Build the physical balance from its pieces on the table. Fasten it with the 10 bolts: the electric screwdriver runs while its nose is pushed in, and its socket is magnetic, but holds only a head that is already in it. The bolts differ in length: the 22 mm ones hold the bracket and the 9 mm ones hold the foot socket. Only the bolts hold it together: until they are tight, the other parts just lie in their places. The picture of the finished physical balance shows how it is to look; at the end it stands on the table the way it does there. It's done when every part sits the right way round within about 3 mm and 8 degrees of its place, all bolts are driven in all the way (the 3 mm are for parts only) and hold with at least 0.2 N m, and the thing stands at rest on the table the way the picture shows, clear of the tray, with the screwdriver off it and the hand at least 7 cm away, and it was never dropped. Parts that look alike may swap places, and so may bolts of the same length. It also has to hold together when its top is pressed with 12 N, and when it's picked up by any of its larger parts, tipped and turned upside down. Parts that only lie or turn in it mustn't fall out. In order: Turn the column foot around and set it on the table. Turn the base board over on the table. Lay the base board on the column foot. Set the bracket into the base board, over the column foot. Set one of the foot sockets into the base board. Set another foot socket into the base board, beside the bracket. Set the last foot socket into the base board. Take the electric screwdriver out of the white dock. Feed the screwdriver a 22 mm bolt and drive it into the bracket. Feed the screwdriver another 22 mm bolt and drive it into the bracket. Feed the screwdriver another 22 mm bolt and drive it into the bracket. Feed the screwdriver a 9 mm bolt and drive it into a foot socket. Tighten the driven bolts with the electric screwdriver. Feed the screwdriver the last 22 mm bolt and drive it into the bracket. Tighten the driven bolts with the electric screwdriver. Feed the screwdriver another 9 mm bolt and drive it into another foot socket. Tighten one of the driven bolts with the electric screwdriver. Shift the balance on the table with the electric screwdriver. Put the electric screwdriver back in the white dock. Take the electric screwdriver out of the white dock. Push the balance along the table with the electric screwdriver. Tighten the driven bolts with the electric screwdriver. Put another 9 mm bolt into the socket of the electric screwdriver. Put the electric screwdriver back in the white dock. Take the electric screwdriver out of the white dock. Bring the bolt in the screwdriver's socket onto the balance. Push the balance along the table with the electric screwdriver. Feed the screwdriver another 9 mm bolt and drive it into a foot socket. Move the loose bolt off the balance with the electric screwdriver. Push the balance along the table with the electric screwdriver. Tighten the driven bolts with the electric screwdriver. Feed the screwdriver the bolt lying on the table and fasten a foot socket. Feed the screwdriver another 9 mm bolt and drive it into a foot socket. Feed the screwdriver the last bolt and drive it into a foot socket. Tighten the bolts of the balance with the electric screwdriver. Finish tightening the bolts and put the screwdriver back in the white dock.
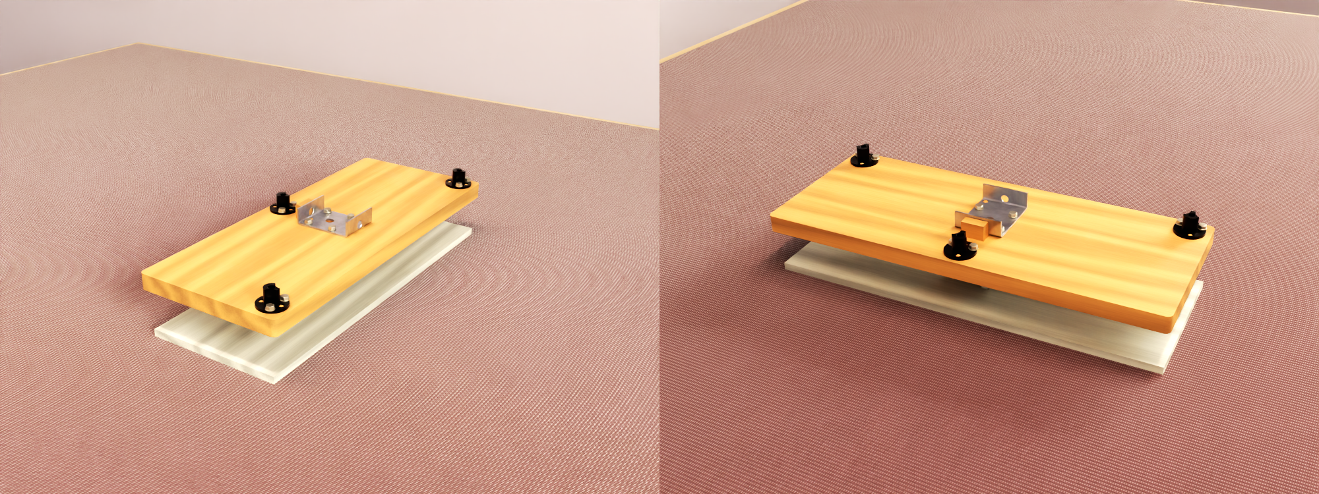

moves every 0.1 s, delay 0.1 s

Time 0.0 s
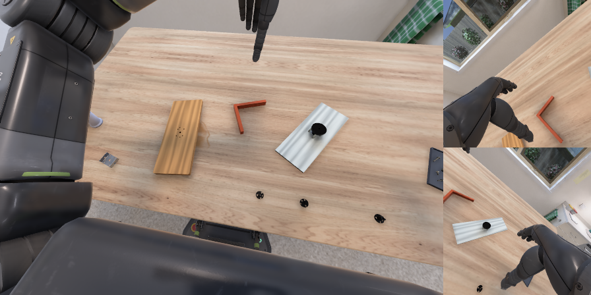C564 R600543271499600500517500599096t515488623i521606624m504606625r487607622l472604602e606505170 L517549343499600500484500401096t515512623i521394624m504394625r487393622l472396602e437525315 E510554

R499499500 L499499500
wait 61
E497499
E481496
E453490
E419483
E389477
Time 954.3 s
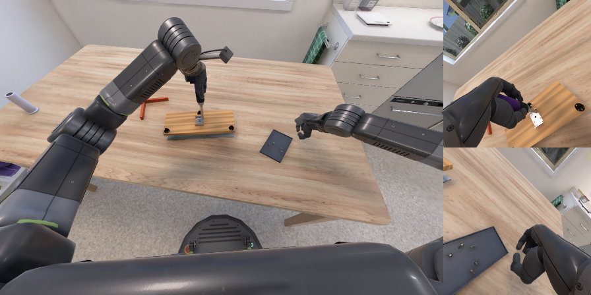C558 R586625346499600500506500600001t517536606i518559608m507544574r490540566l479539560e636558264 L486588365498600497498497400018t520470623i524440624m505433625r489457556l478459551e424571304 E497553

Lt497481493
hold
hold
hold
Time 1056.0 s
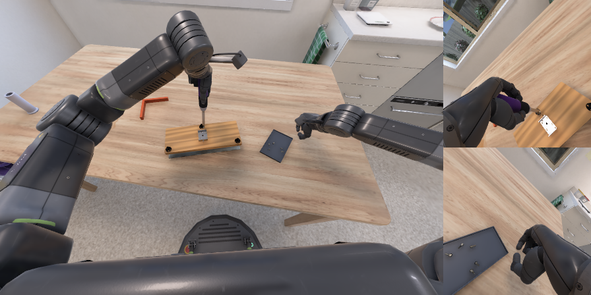C558 R583622350499600500506500600001t517536606i518559608m507544574r490540566l479539560e634554269 L488581358489599495494494400022t515472624i524437625m507433625r489457557l478458551e422561309 E497553

L499504499
L499503499
L499501499
L499501498
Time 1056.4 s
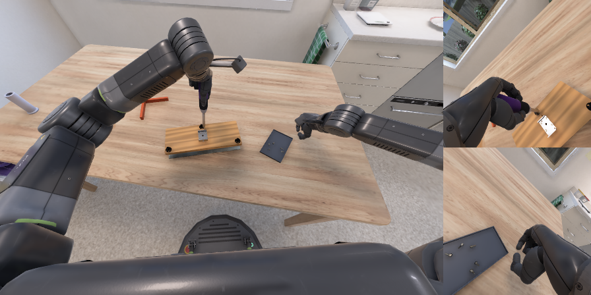C558 R583622350499600500506500600001t517536606i518559608m507544574r490540566l479539560e634554269 L488584358489599495494494400022t515472624i524437625m507433625r489457557l478458551e422563308 E497553

hold
hold
hold
hold
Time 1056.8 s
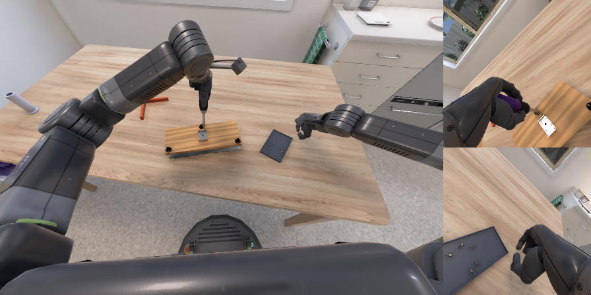C558 R586625346499600500506500600001t517536606i518559608m507544574r490540566l479539560e636558264 L490587354489599495494494400022t515472624i524437625m507433625r489457557l478458551e424566305 E497553

hold
L499499499t501475491i498512495m499513495
L499504499t501472490i498513495m499514495
L500508499t501471489m499514494
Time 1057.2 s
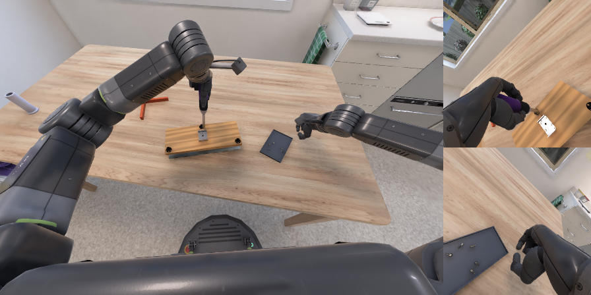C558 R586625346499600500506500600001t517536606i518559608m507544574r490540566l479539560e636558264 L490588354489599495494494400022t515472624i524437624m507434625r489457557l478458551e424566305 E497553

L499511498
L499511499t502471489
L498511499
Lt497472489
